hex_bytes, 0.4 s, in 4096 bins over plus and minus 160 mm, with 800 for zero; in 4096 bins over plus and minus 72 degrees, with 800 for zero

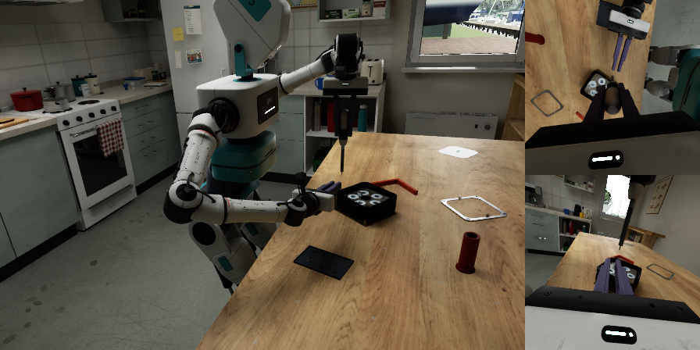R 214 500 1070, 58 9 81, 81 -8 -58, 12. L 238 324 1088, 0 100 0, -97 0 23, 29. Base. Camera 650, -2 39 92, 100 5 0

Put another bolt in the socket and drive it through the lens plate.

6BD858623895648576E266524B598E7FF800562FF7800800800
